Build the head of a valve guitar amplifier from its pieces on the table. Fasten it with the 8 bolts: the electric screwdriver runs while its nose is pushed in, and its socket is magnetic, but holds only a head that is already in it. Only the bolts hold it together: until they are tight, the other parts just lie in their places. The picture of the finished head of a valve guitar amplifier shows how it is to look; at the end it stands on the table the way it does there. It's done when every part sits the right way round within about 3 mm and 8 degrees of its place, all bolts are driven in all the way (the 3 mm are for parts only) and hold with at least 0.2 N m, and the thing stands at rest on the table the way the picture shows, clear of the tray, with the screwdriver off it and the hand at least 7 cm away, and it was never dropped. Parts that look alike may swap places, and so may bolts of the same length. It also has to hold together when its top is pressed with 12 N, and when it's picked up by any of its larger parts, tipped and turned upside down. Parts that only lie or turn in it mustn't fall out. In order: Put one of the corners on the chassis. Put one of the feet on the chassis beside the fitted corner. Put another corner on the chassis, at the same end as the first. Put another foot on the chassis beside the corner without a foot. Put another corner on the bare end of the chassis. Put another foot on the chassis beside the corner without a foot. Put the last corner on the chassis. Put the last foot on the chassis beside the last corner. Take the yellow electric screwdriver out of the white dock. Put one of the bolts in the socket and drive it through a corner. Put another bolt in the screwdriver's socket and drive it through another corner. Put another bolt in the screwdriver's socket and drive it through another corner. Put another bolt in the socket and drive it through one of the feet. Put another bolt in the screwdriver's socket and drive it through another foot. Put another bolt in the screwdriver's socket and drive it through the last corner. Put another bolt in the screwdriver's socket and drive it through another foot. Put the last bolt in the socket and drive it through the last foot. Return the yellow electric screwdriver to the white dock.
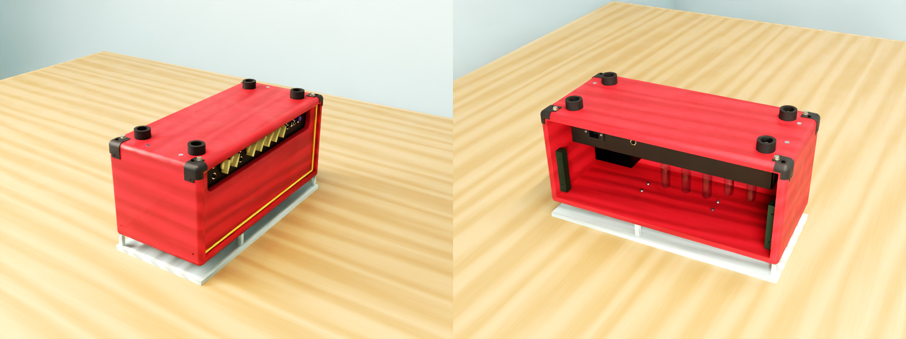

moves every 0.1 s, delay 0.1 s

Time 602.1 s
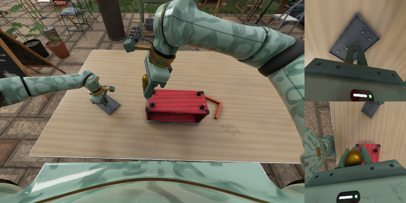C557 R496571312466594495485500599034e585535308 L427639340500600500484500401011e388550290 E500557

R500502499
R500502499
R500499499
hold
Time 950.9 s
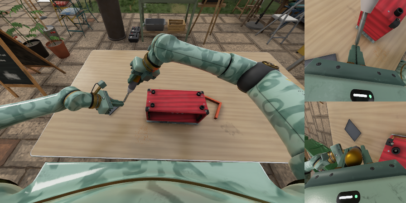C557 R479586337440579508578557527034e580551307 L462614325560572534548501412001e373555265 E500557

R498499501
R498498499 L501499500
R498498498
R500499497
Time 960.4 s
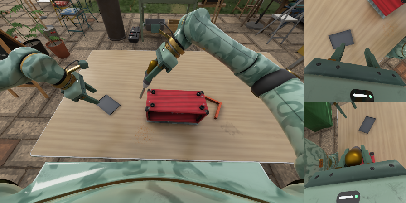C557 R499569330434574485494515599034e594551302 L434592323523596516544505410060e369539265 E500557

R551482486507496490500 L471472500489496514500
R551485486506496490500 L480479499492497510500
R552487486505496490500 L488486500495498506500
R553489486505497491500 L494494500
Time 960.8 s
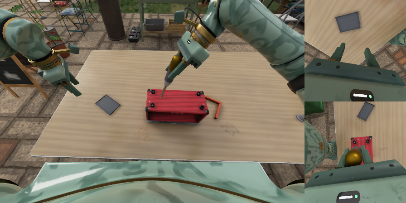C557 R520561324447584491490505599034e608541296 L422581324502600502547501412060e371533270 E500557

R554492486504498492500
R553498486503498492500
R549504487502498493500
R544509487501498494500
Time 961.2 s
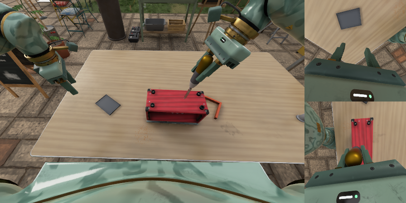C557 R543559318458591494487500599034e622535284 L420579324500600500548500412060e371532271 E500557

R537511488501499495500
R527511491501499497500
R517509494
R508506497
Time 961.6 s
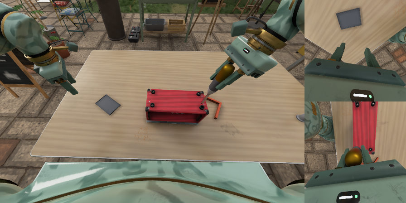C557 R558563313464593496486499599034e630535272 L420579324500600500548500412060e371532271 E500557

R503502499500500499500
hold
hold
hold
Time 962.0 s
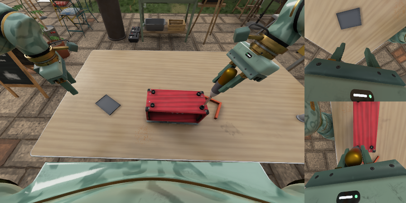C557 R560565312465594495485499599034e631536269 L420579324500600500548500412060e371532271 E500557

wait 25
R500500499
R500503499
R500505500
R500507500
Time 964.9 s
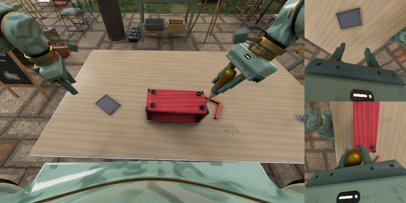C557 R560567312465594495485499599034e631536269 L420579324500600500548500412060e371532271 E500557

R500507500
R501505500
R501502500
hold
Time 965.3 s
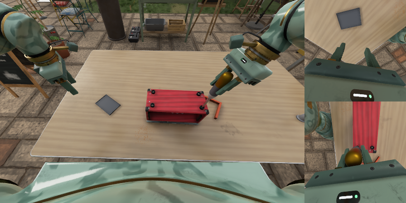C557 R560570312465594495485499599034e631537269 L420579324500600500548500412060e371532271 E500557

R500499499
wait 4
R500499499
R500500499
R500501499
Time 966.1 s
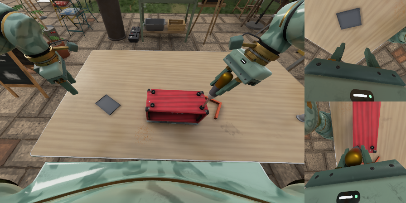C557 R560570312465594495485499599034e632538269 L420579324500600500548500412060e371532271 E500557

R500501499
R500501499
R501501499
R501501500
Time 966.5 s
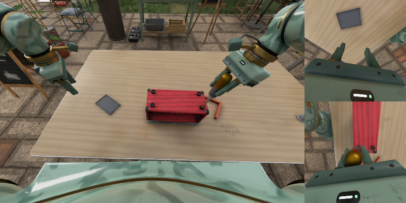C557 R560571312465594495485499599034e632538268 L420579324500600500548500412060e371532271 E500557

R500501500
R500502500
R500502499
R500502499
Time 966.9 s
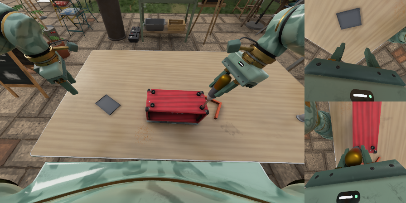C557 R561572312465594495485499599034e632538268 L420579324500600500548500412060e371532271 E500557

R500499499
R500498500
R500499500
hold
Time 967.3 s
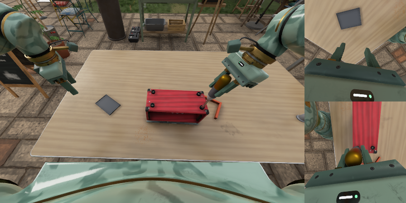C557 R561572312465594495485499599034e632538268 L420579324500600500548500412060e371532271 E500557

hold
hold
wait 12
R500500499
R500501499
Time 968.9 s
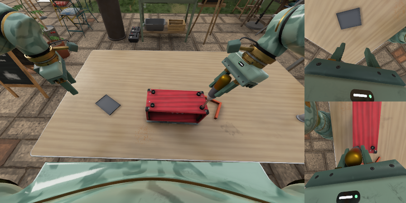C557 R561572312465594495485499599034e632538268 L420579324500600500548500412060e371532271 E500557

R499502499
R499504499
R499506499
R500505499
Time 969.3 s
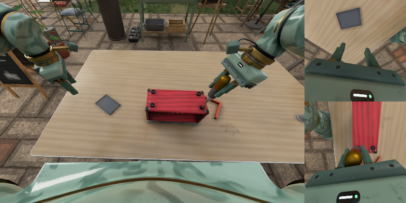C557 R560573312465594496485499599034e632539268 L420579324500600500548500412060e372532271 E500557

hold
hold
R501504500
hold
